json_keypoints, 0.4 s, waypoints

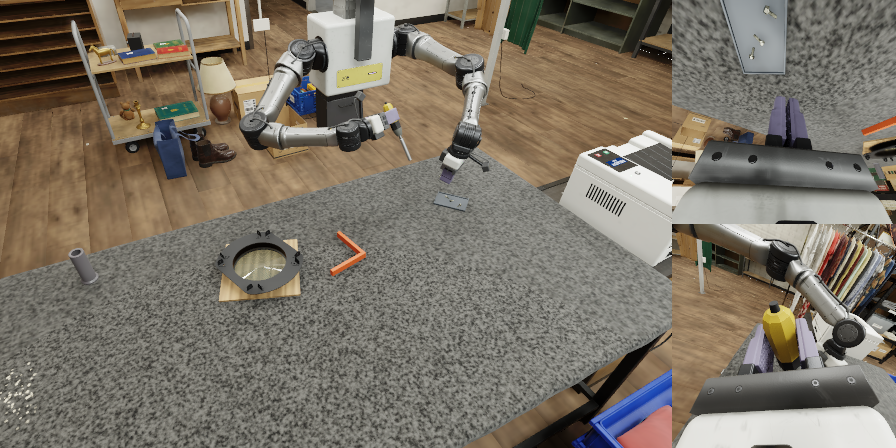R 483 -103 317, -16 98 13, 86 7 50, 30. L 636 47 120, -14 -14 -98, 51 -86 5, 3. Base. Camera 1556 -838 942, -68 34 -65, 44 90 0
{"right": {"points": [502.4, -220.2, 300.8, 461.9, -104.6, 304.1, 504.8, -101.0, 329.2]}, "left": {"points": [652.8, 63.7, 238.0, 642.0, 37.6, 120.8, 630.4, 57.0, 119.8]}, "base": [0.0, 0.0, 0.000]}

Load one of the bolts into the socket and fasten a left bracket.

{"right": {"points": [519.9, -206.9, 282.1, 487.8, -91.5, 295.0, 503.6, -90.3, 307.2]}, "left": {"points": [660.0, 26.8, 258.0, 626.5, -15.8, 150.5, 615.4, 0.7, 149.3]}, "base": [-0.1, 0.0, 0.000]}
